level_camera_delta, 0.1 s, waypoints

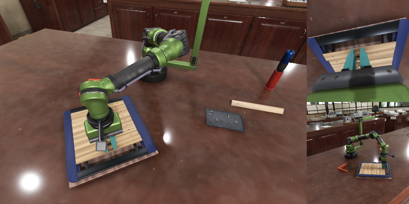R -131 465 309, 1 100 1, -91 2 -41, 17. Camera 508, 2 66 75, 100 -2 0

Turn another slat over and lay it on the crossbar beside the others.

R500504500500500500483
